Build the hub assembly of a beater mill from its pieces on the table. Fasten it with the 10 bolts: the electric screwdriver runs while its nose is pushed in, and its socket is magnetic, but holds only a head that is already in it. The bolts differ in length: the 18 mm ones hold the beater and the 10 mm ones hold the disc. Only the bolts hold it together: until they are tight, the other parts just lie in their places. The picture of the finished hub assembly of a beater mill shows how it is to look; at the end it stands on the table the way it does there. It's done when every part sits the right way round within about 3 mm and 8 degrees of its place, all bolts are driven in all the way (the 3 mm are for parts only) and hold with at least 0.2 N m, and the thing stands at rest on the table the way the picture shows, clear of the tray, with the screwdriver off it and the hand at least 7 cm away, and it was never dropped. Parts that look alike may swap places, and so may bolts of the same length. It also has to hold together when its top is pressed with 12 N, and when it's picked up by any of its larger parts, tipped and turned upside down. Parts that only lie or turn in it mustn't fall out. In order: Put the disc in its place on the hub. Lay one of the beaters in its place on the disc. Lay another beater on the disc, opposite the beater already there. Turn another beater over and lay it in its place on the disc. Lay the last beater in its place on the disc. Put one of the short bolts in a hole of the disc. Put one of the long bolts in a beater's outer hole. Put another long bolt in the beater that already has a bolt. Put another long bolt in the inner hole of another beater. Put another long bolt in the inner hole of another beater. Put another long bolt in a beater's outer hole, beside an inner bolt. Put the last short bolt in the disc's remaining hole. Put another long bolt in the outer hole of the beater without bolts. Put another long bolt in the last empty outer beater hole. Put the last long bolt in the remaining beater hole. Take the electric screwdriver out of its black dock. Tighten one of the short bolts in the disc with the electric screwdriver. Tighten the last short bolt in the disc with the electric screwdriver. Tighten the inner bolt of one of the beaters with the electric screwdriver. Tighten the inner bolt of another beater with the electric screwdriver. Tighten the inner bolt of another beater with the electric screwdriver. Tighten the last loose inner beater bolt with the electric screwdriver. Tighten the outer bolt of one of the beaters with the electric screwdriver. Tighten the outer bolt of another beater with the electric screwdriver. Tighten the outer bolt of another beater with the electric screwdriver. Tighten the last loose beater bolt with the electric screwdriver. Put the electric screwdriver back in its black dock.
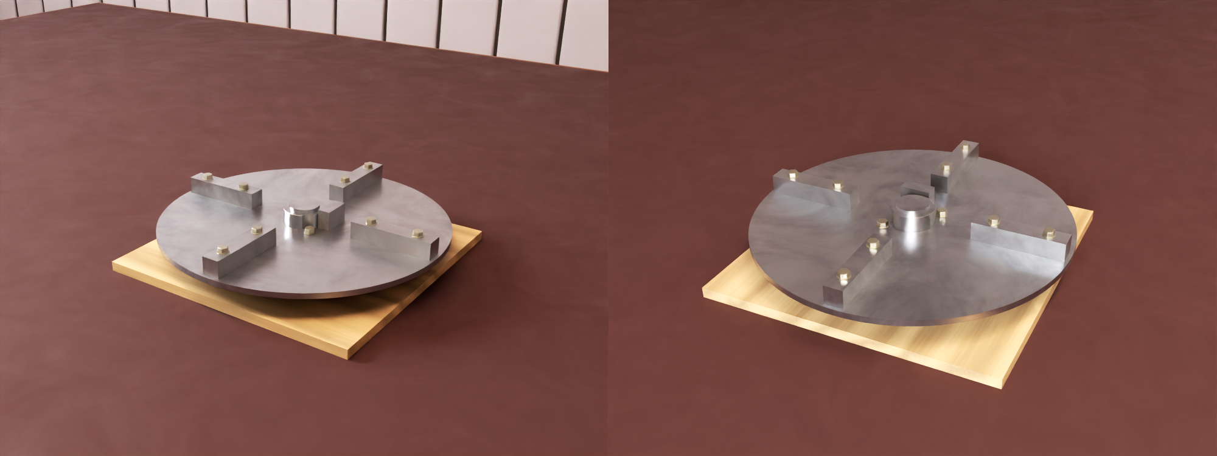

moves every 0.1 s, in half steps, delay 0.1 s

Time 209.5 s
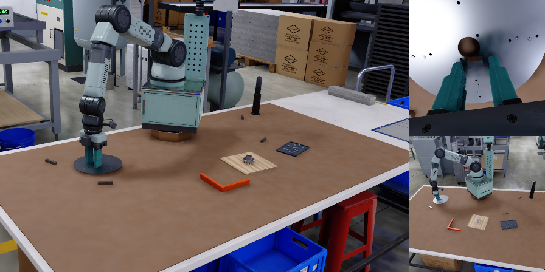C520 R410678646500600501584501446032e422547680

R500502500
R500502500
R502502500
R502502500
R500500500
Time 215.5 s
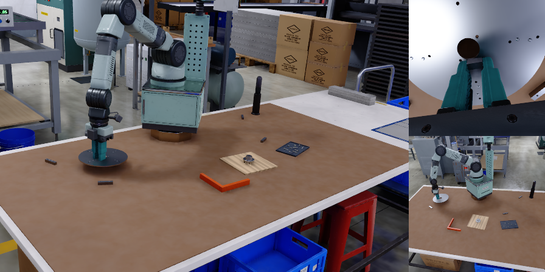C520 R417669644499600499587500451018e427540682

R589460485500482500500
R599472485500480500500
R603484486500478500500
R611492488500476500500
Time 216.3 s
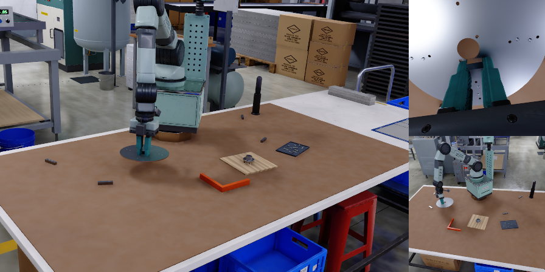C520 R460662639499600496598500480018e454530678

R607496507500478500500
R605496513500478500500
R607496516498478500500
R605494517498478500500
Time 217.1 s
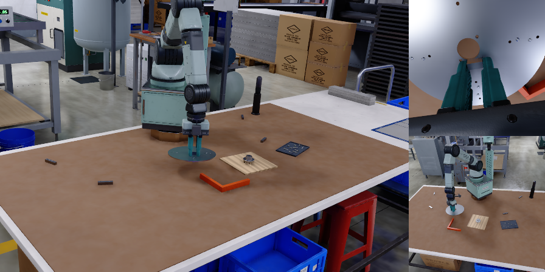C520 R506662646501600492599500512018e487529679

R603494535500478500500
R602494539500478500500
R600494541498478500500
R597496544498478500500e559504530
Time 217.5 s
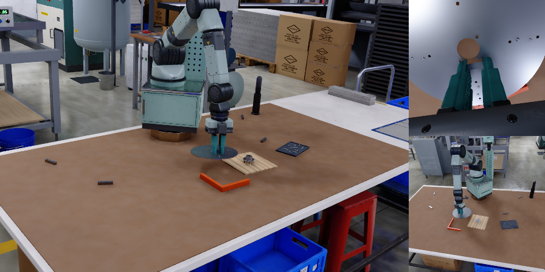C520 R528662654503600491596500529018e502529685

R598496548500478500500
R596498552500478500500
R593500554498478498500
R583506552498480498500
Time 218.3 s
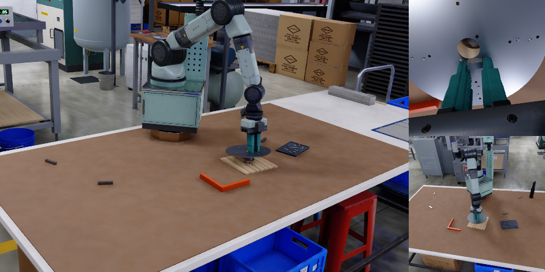C520 R563666673508599489584500555018e526534698

R505512503
hold
hold
hold
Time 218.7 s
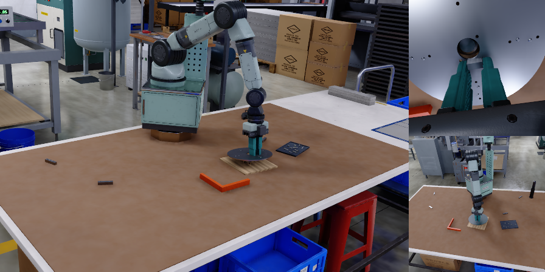C520 R564669674508599489583500556018e529538699

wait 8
R498500502
R498502502500500502500
R498504502
R498502502
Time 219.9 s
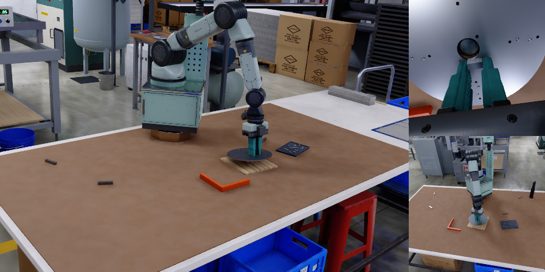C520 R564670674507599489583500556018e530538699

R498502502
hold
R500500502
hold
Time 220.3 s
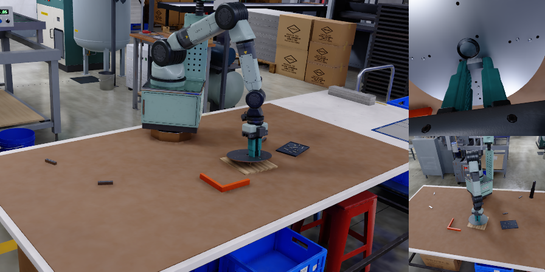C520 R564671674507599489583500556018e530539699

R500498500
hold
R500498498
hold
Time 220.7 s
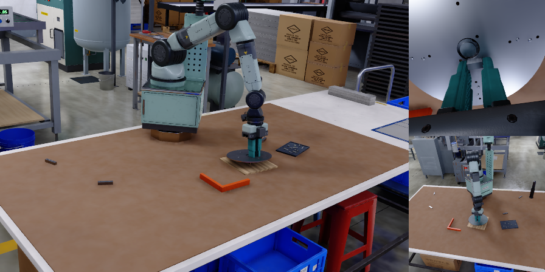C520 R564671674507599489583500556018e531539699

R500498498
R502496498502500502500
R502498498505500503500
R500498498507500506500
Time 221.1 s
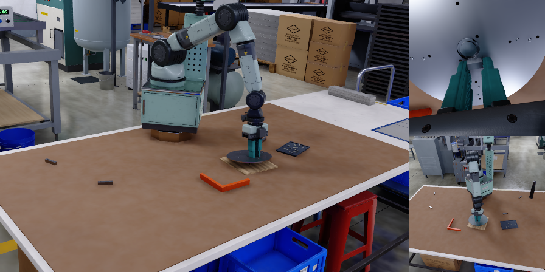C520 R564672674506599489583501556018e531539699

R500498498509500506500
R500498500509500506500e483512472
R500500500509500506500
R500502500509500506500
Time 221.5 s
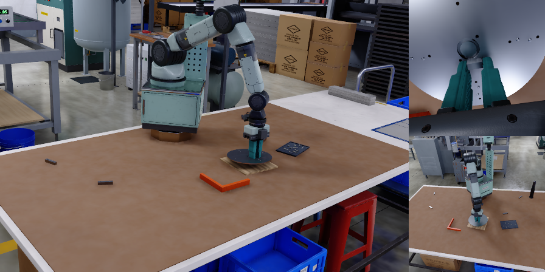C520 R564672674503600495583501556018e528541694

R500502502507500504500
R498502502505500503500
R498502502505500503500
R498504502504500503500
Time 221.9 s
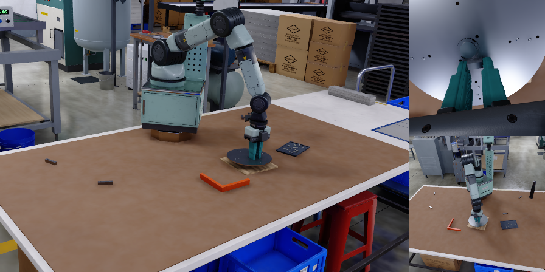C520 R564673674500600499583500556018e526544691

R500504500
R500502502
R500500502
R498500502
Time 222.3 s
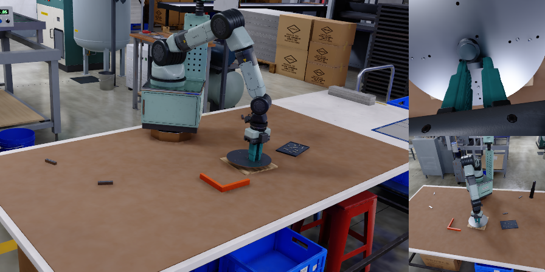C520 R564675674499600500583500556018e527545690

R498500500
R500500500
hold
hold
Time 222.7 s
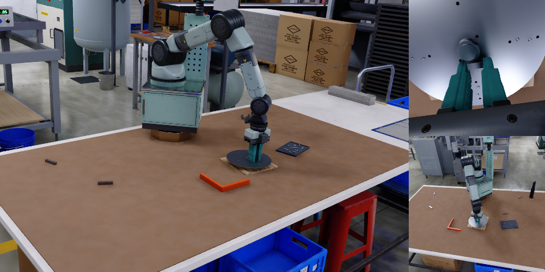C520 R564675674499600501583500556018e527546690

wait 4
R500500500500500500515
R500504500500500500510
hold
hold
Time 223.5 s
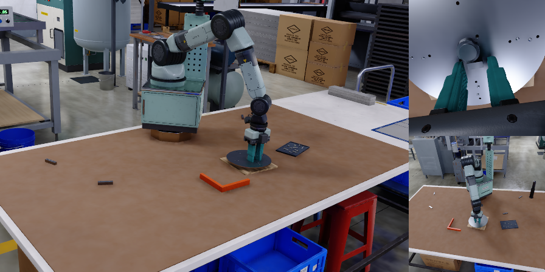C520 R564675674499600500583500556032e527546690

hold
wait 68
R500498502
R500492502
R501480504
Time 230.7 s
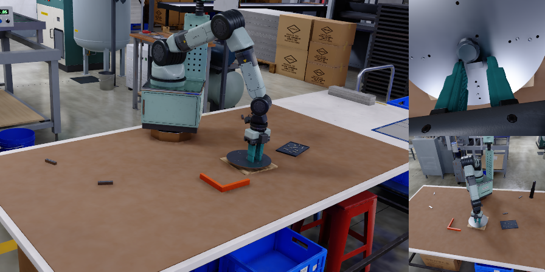C520 R564675674499600501583500556028e527546690

R504464509500498500500
R512452523500494500500
R518450540500492500509
R527458560500488500500
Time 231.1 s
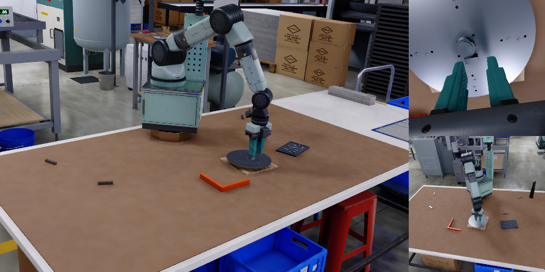C520 R565668676499600501582500558028e525540692

R535470580500484500527
R537484589500482500500
R536494593500482500523
R535498599500482500500
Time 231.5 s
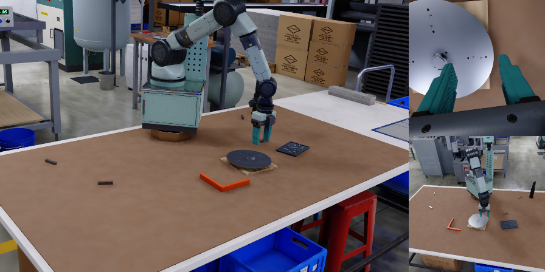C520 R572661692499600500575500566055e529534702

R531500600500482500516
R527500597500480500500
R525500599500480500500
R523502600500480500500
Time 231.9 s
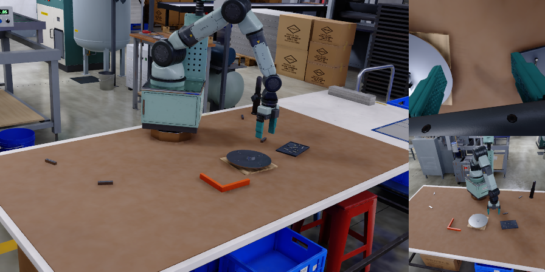C520 R579661713499600500565501576084e536533715

R519506598500482498500
R516516593500484498500
R511528586500484500500
R508538563500488500500
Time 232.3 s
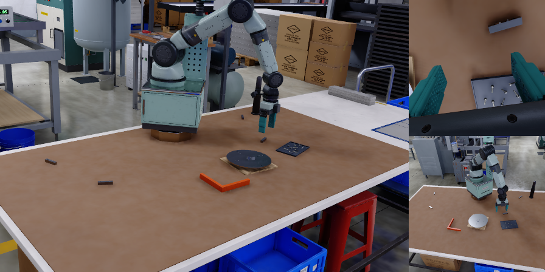C520 R583663735500600500554500584084e542534728

R505544544500492500500
R504538521500496500500
R502524509
R500512502
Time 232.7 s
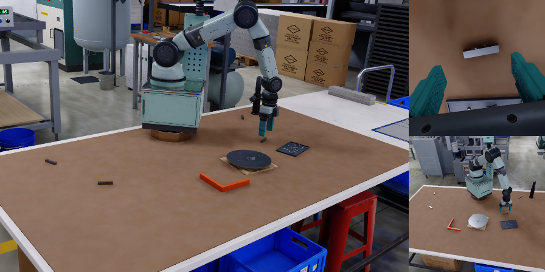C520 R584671745500600499548501588084e548540736

Re500504490
hold
hold
hold
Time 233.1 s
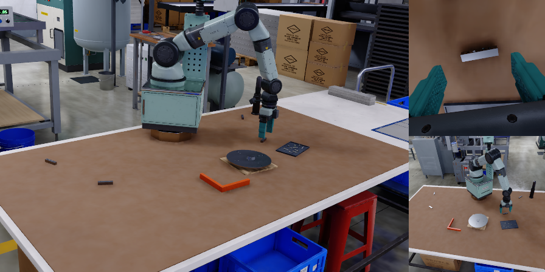C520 R584673745500600499548500588084e548541735

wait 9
R500502500502500502500
R500504500503500505500
R500506502506500511492
R499508504510498520500
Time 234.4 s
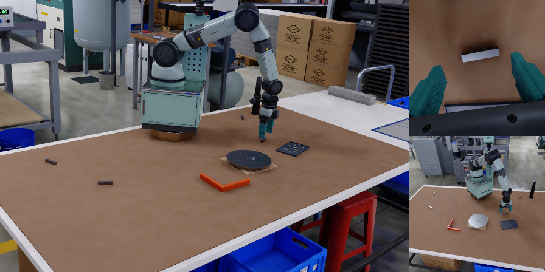C520 R584673745498600500548500588084e549542733

R497512504515498526486
R497514505516498530500
R499514506516500532494
R499514506518500530500
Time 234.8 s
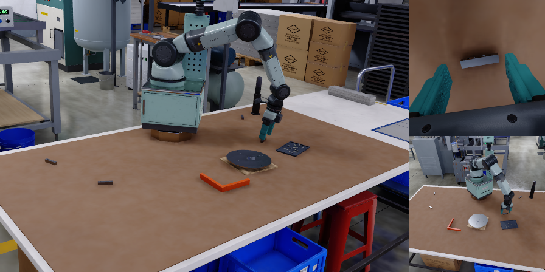C520 R583675746480598510547501588070e551552723

R497514504516500530500
R497512504515498527500
R499508504514500523500
R498506500511500516500
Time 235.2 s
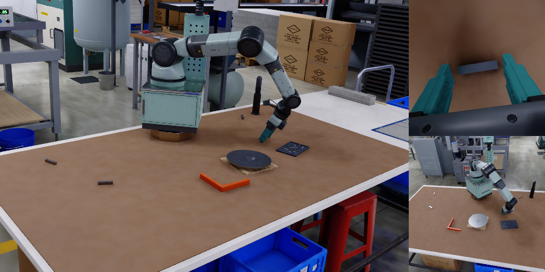C520 R583678747459589521546501589064e554566718

R500504500506500509500
R500502500501500504500
hold
hold
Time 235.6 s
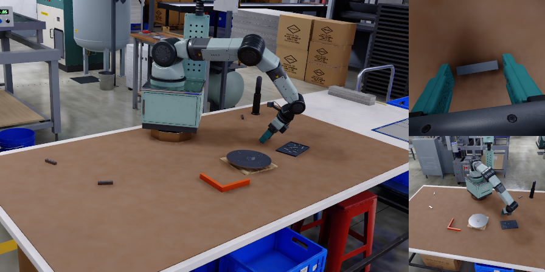C520 R583679747452584525546500589064e555573718

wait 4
R500500500500500500460
R500500500500500500460
R500500500500500500460
R500500500500500500490
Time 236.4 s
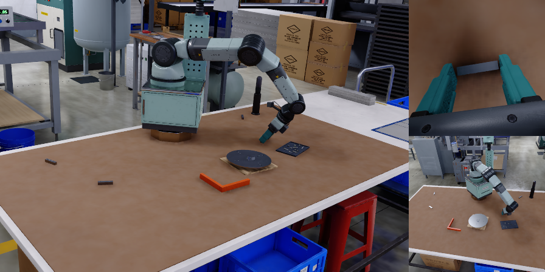C520 R583679747452584525546500589052e555573718

R500500500500500500490
R500500500500500500490
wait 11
Re506490522
Re512482543
Re514482554
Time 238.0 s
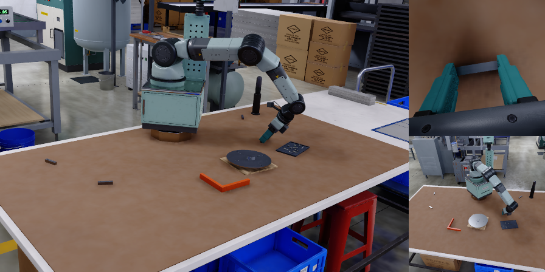C520 R583679747452584525547500589051e555572720

R500500500e512486553
Re512488553
Re509492557
Re509496557
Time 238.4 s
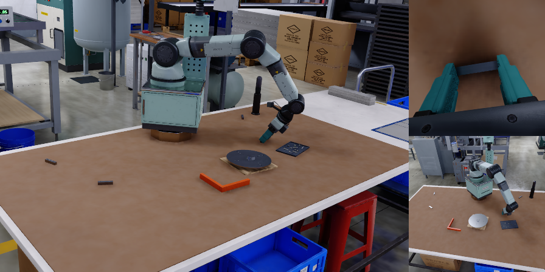C520 R583679747452584525547500589051e558568731

Re507500556
Re507502555
R500500500498500498500
R500500500495500493500e497482524
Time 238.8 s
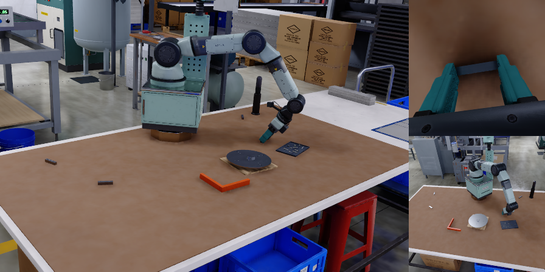C520 R583679747452584525547500589051e559568743

R500498500491500484500
R498496502487500475500
R498494502484500470500
R498494502482500468500
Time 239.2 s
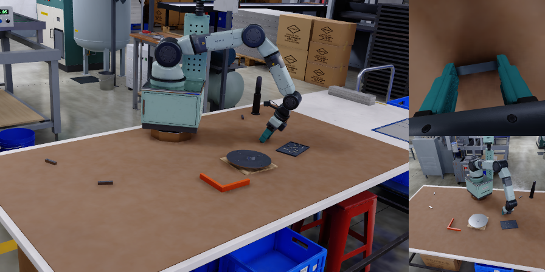C520 R583679747462590520547500589051e558561747

R498494502484500468500
R498496502484500468500
R497498504482500470500
R497498504482500468500
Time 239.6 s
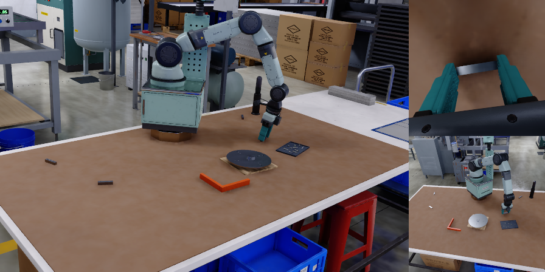C520 R582678747484598508547500588051e553548752

R498498502482500468500
R496498501482500468500
R497500504484500468500
R498500502484500468500
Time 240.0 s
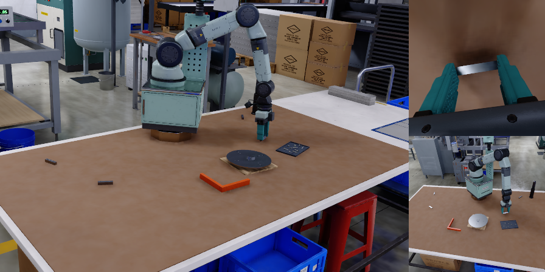C520 R581678748508600495547501588051e550542758

R498500502482500468500
R497502504482500468500e502510519
R498504502484498468500
R498504500484500470500e514526501
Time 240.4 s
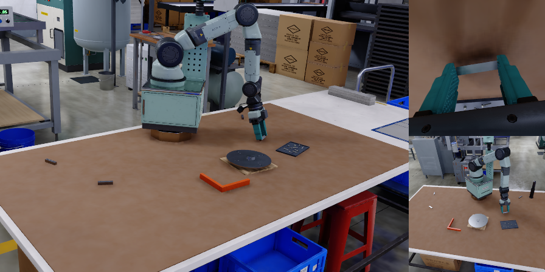C520 R581678748532593483547500588051e549543762

R500504502488500477500
R500502500491500486500
R500502500495500493500
hold
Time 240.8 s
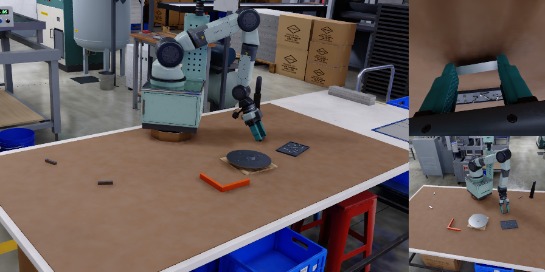C520 R581678749547585475546500589051e551547764

R500500500500500498500
hold
hold
hold
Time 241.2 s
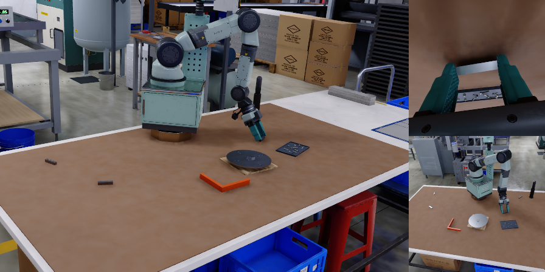C520 R581679749549584475546500589051e552548764

hold
R500500500500500500515
R500500500500500500513
hold
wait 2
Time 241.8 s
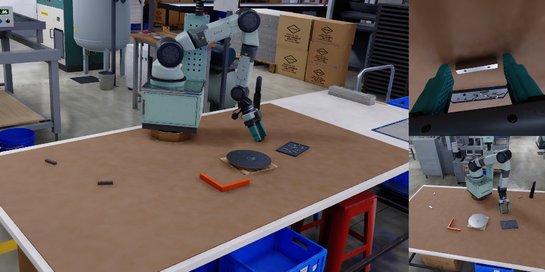C520 R581679749549584475546500589064e552548764

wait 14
R500500500501500504500
R500500500504500509500
R500500500509500516500
R500502500514500523500
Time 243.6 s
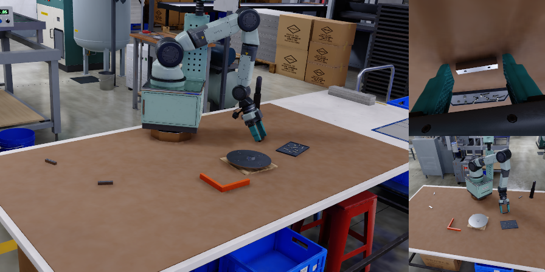C520 R581679749545586476546500589064e551547763

R502502498514500529500
R500500498516500532500
R500500502518500532500
R500500500516500530500
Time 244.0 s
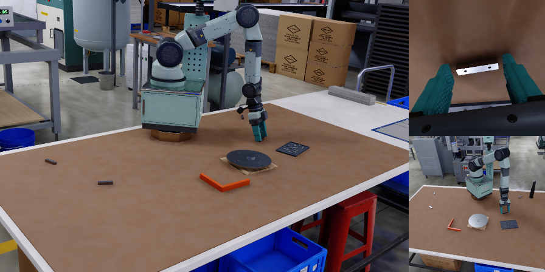C520 R581679748525596487546500589064e550543759

R502502500516500530500
R500506500515500527500
R498508500512500521500
R498506500507500514500
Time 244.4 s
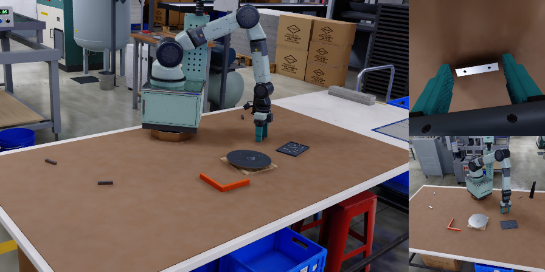C520 R581680748504600497546500589064e550544759

R500502500503500507500
hold
hold
hold
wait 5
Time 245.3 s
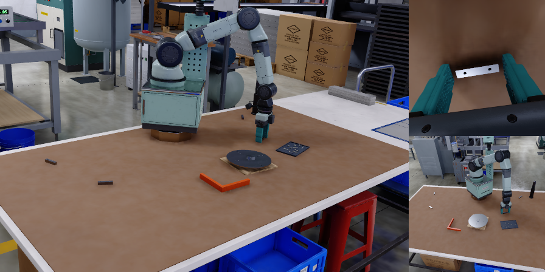C520 R581680748500600500546500589064e551546759

R500500500500500500460
R500500500500500500460
R500500500500500500460
hold
R500500500500500500460
R500500500500500500490
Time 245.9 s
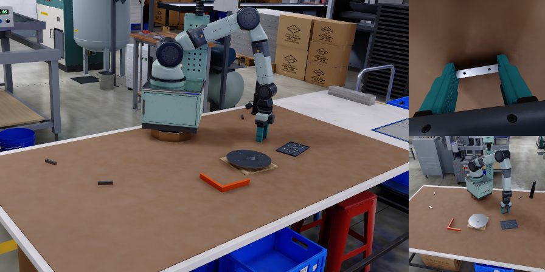C520 R581680748500600500546500589051e551546759

R500500500500500500490
R500500500500500500490
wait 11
R500498500
R500492500
R501482496
R500468492500502500500
R500454480500506500500
